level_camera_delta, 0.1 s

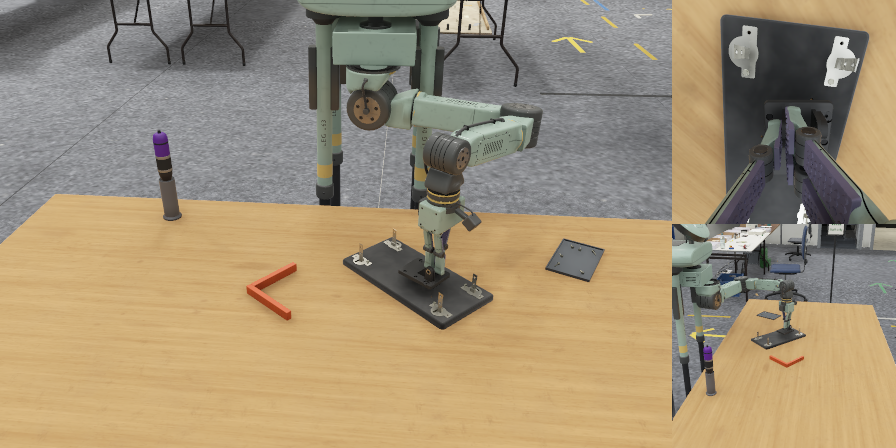R 202 715 1084, -1 100 0, -71 0 -70, 2. Base. Camera 788, 0 50 87, 100 1 0

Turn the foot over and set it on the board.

R514513499499507499498
